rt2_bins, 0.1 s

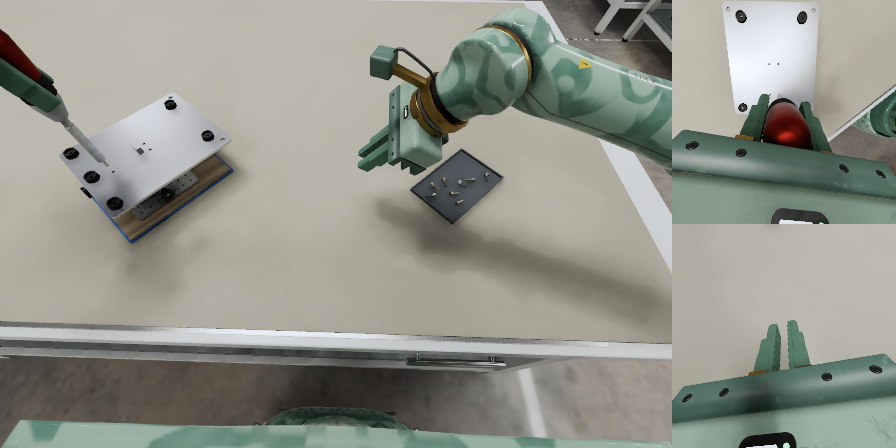R 525 -37 99, 16 54 -83, 99 -5 16, 11. L 508 354 222, 16 -22 -96, -81 -58 0, 36. Base. Camera 198 2 455, 51 1 -86, 3 -100 0

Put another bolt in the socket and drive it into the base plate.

0 129 115 123 114 129 132 230 128 128 128 128 128 128 255 128 128 128
